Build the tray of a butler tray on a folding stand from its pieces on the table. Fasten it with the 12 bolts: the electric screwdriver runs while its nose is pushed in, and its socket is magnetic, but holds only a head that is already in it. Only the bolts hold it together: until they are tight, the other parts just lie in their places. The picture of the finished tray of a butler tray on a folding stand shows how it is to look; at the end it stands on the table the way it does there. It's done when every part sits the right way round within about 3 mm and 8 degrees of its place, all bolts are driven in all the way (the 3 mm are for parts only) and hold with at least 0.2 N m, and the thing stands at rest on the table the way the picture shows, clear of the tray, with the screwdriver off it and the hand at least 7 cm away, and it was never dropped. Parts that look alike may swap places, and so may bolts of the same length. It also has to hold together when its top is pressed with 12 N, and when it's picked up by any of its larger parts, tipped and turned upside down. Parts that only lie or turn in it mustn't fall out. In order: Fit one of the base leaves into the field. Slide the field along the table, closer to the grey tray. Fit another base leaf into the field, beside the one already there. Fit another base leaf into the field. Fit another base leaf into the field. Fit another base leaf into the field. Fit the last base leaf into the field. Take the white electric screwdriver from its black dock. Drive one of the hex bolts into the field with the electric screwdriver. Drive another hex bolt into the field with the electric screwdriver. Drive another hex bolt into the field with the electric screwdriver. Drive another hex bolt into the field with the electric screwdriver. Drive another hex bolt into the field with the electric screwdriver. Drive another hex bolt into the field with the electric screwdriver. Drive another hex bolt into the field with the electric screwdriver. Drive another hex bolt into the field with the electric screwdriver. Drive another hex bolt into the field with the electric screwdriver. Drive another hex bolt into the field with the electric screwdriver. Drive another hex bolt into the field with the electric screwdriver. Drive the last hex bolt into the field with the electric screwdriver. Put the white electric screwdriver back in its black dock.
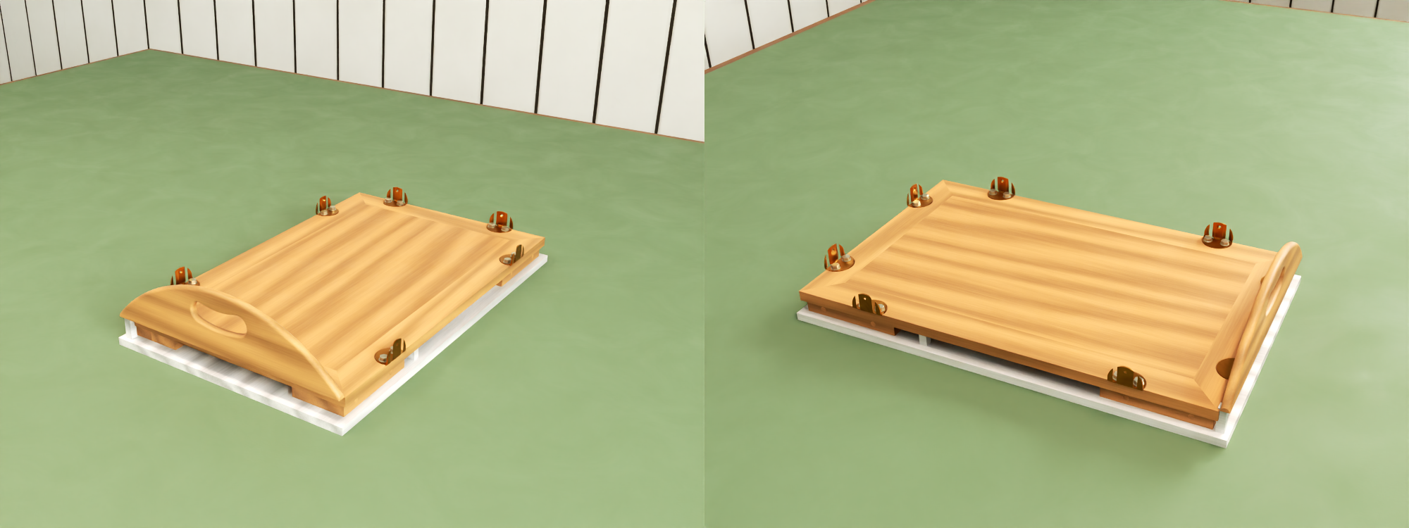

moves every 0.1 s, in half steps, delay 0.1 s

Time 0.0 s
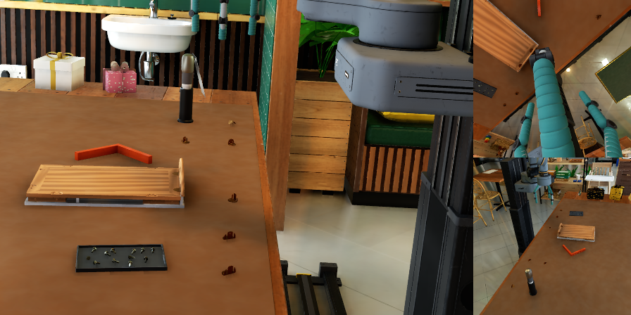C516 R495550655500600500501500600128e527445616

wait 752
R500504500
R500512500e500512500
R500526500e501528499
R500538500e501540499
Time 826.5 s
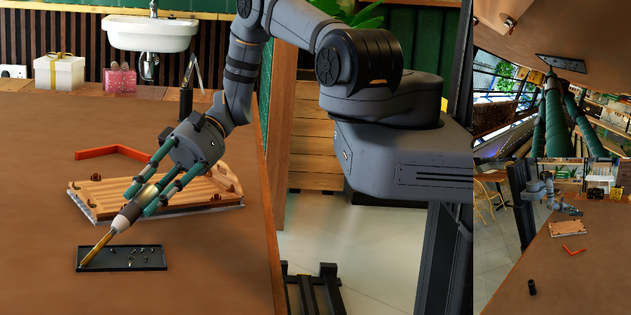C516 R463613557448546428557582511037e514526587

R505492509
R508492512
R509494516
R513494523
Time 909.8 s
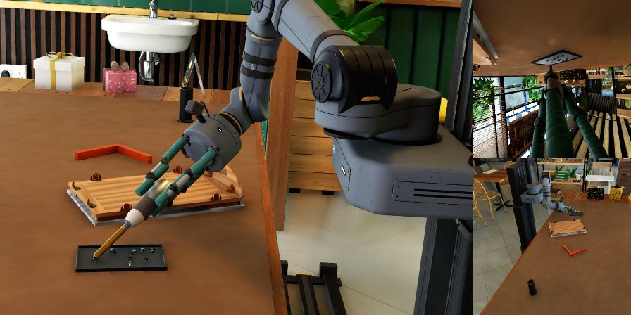C516 R469612560444546431578557475037e520524588

hold
hold
hold
hold
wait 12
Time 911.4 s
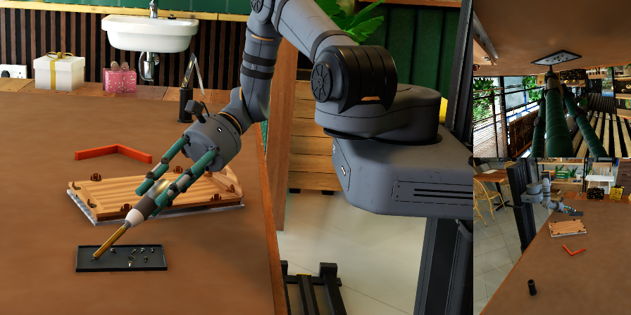C516 R469612560444546431578557475037e520524588

hold
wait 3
R501496501
R503486506501500499500
R507472513506500495500
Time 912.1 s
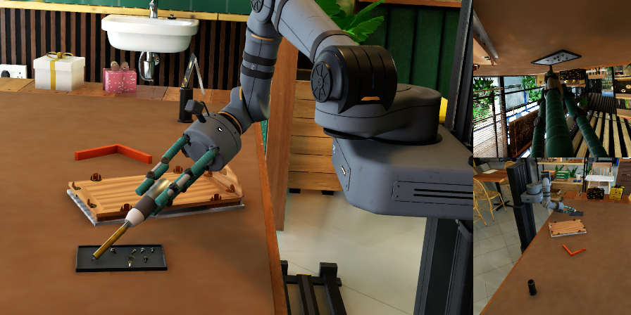C516 R469611560444547431578557475037e520524588

R513454523512500492500
R519442532514500489500
R524434538519500485500
R524434540522500482500
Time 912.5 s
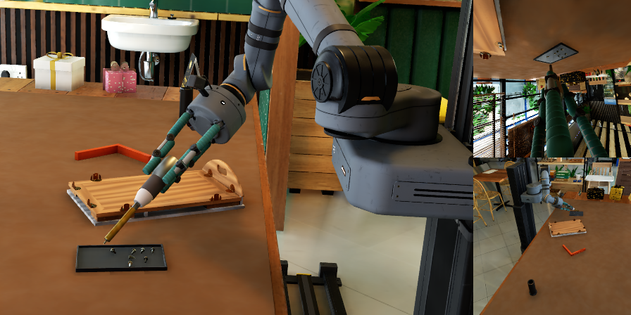C516 R473601566448558437583553480037e523512583

R526440539523500481500
R526450539523498481500
R526456539526498481500
R523460539526500481500
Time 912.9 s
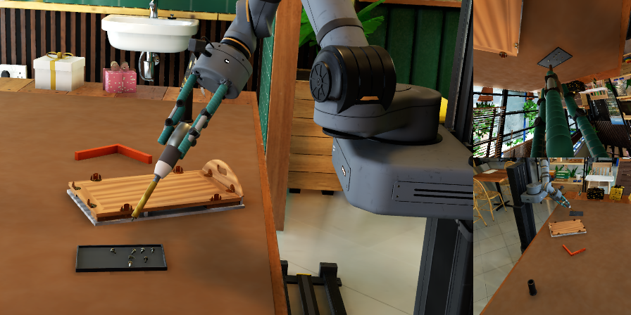C516 R478589575458576450590543490037e526496572

R521466537525500480500
R521470537525500480500
R519476537526500481500
R520480533526500481500
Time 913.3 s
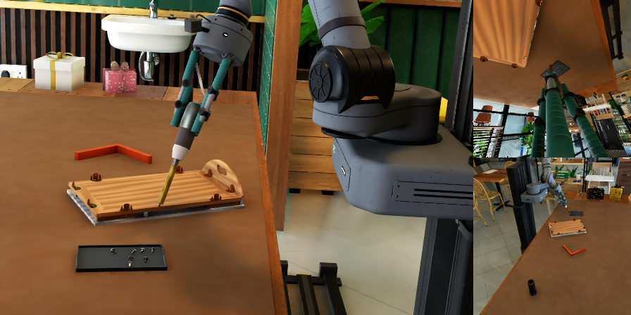C516 R483582583471590466596529497037e527488562

R519486535528500480500
R517492536526500478500
R519496535525500480500
R520498536525498482500
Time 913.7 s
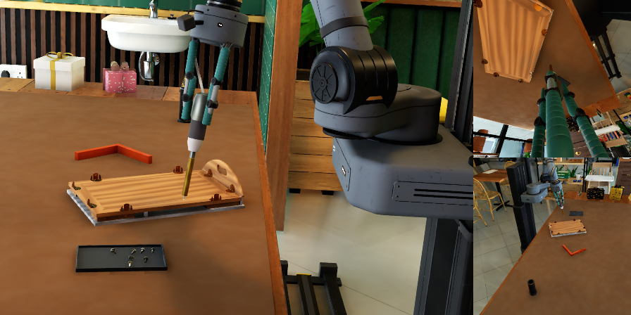C516 R487579590487598485599514501037e527485555

R524500540522498485500
R527500546517500486500
R530502552512500492500
R531504550507500496500
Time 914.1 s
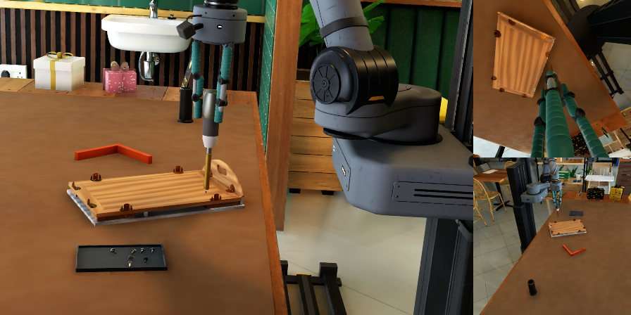C516 R493580600498600500600502503037e526485554

R528504539
R519500526
R508498512
hold
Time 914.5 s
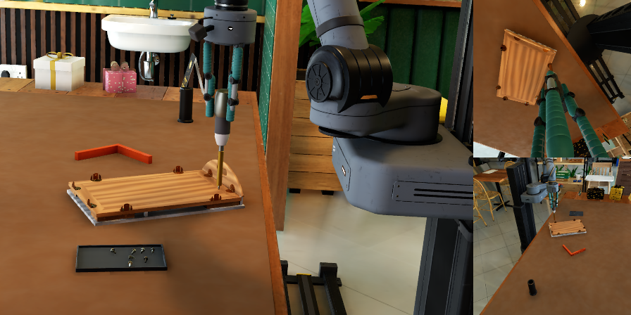C516 R498580607499600502600501503037e526485558

hold
R500498500
hold
hold
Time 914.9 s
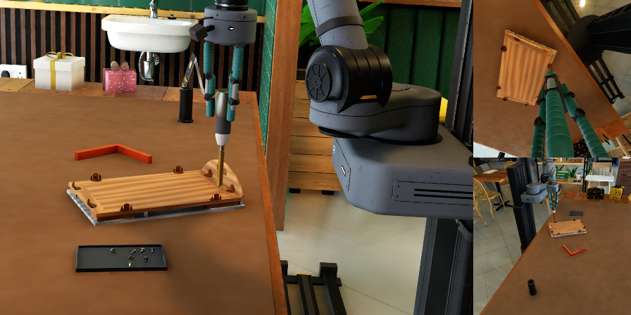C516 R498580607499600502600501503037e526485558

hold
hold
hold
hold
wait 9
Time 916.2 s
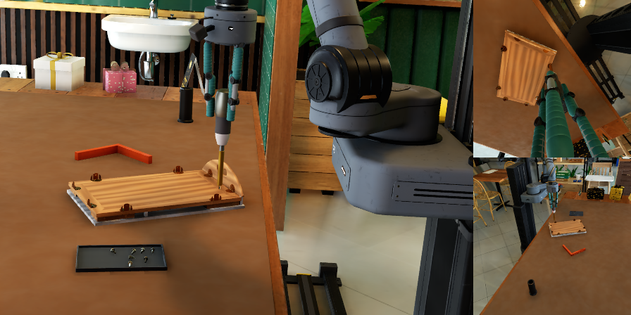C516 R498580607499600502600501503037e526485558

hold
hold
hold
hold
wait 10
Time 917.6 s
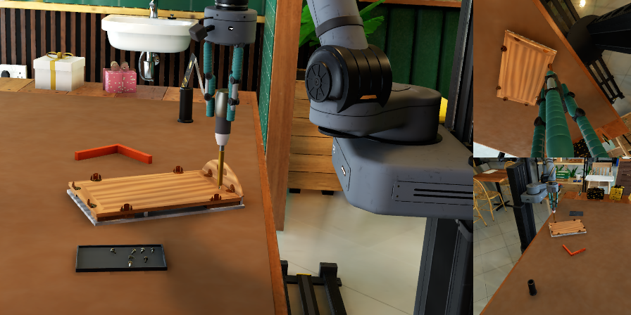C516 R498580607499600502600501503037e526485558

hold
hold
hold
hold
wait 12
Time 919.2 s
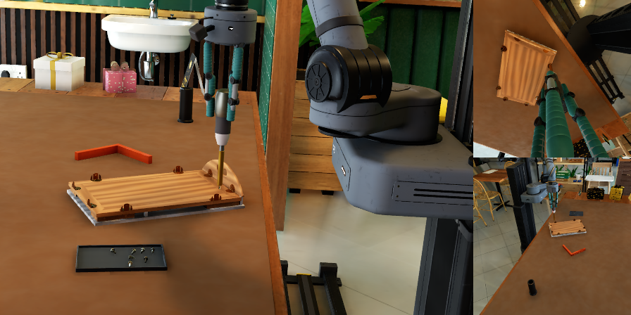C516 R498580607499600502600501503037e526485558

hold
hold
hold
hold
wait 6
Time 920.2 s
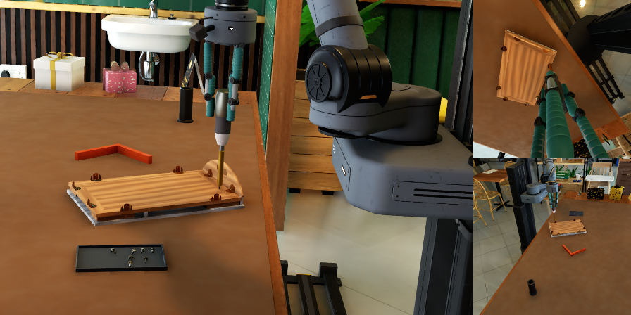C516 R498580607499600502600501503037e526485558

hold
hold
hold
hold
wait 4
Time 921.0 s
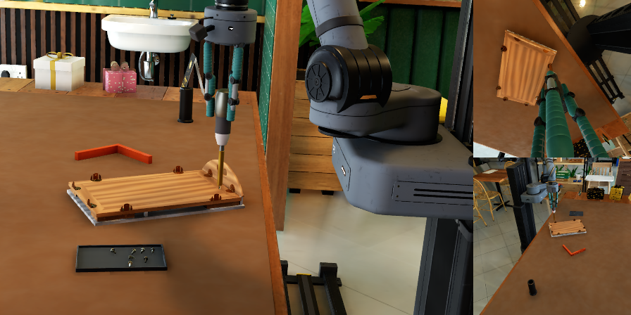C516 R498580607499600502600501503037e526485558

hold
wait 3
R500500500
R499504499
R496508498
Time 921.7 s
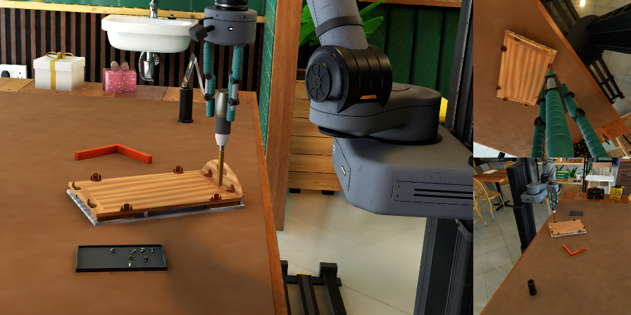C516 R498581607499600502600501503037e526485558

R496508498
R497508497
R500508497
R500508497
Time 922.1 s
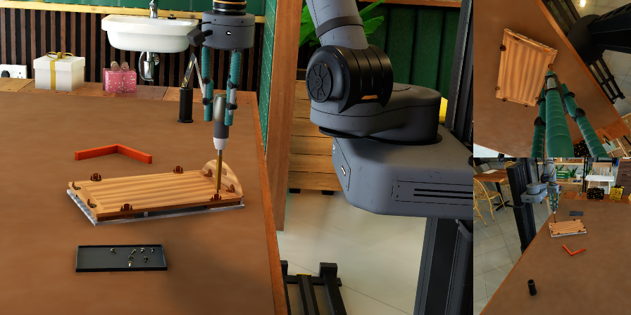C516 R497583607499600502600501503037e525486558

R499508499
R500506500
R503504500
R504502499
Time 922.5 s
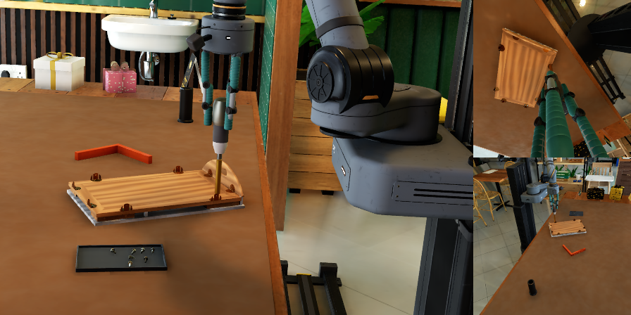C516 R497585607499600502600501503037e525487559

R503504500
R501504501
R500506500
R500504500
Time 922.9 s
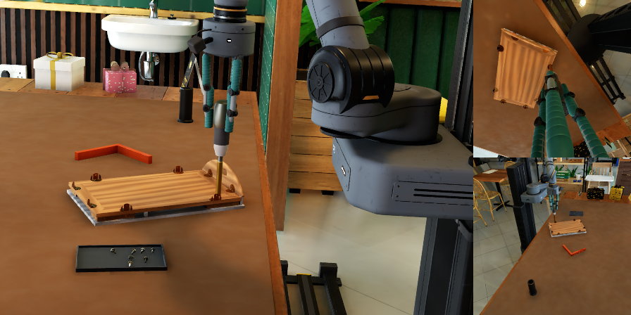C516 R497586607499600502600501503037e525487559

R500504500e503508500
R500502500
R500502500
hold
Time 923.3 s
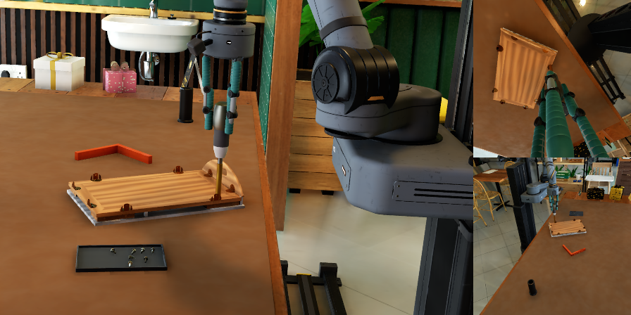C516 R497587607499600502600501503037e525488559

R499504501
hold
hold
hold
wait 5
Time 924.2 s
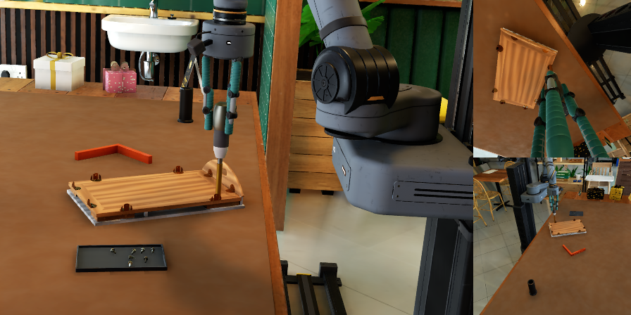C516 R497587607499600502600501503037e525488559

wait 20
R500504500
R500506500
R500506500
R500508500
hold
R500508500
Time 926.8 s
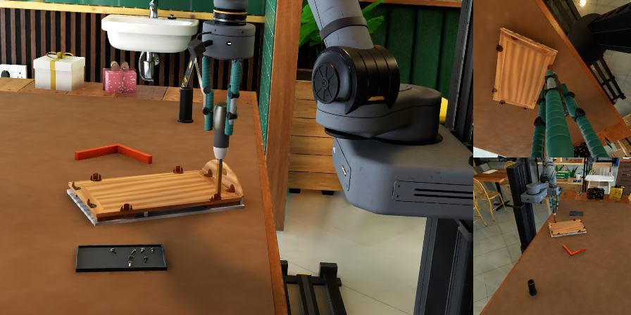C516 R497587607499600502600501503037e525488559

hold
hold
hold
hold
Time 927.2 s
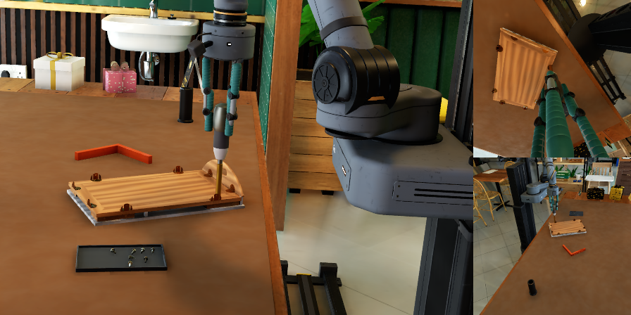C516 R497588607499600502600501503037e525488559

R501508499
hold
R500508500
hold
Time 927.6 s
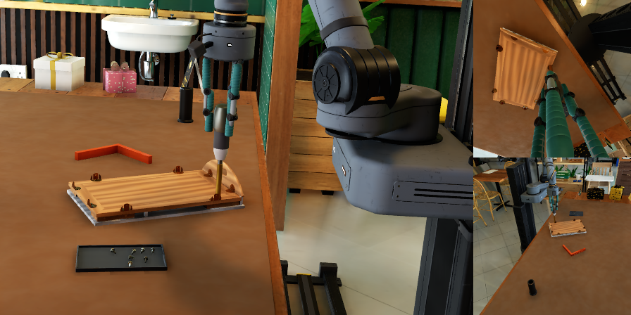C516 R497588607498600502600502503037e526488559

hold
hold
hold
R501508499
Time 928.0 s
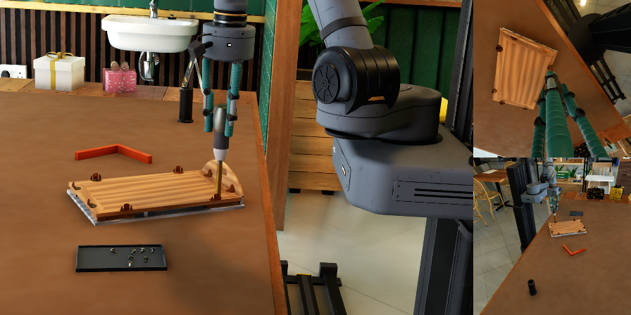C516 R497588607498600502600501503037e525488560

hold
hold
hold
hold
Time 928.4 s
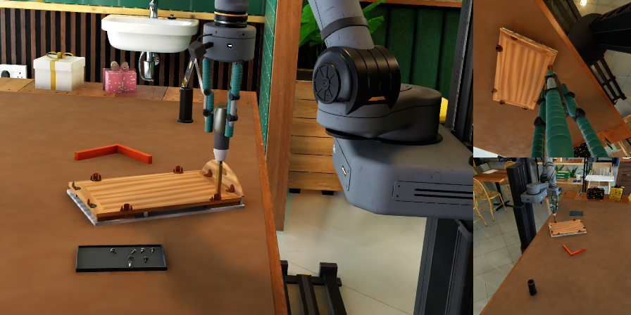C516 R497588607498600502600502503037e526488559

hold
hold
hold
hold
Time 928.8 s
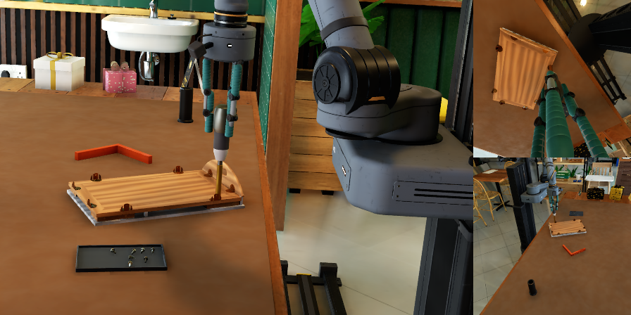C516 R497588607498600502600502503037e526488559

hold
hold
hold
R500506500
